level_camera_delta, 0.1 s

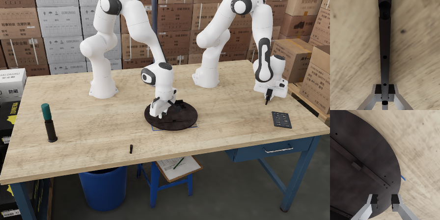R 21 883 1278, -1 100 -6, -55 -6 -84, 22. L 702 937 1582, 0 100 0, 90 0 -44, 9. Camera 961, 2 56 83, 100 -4 0

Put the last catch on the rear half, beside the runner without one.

R467497457499523498500 L500500500500500500491
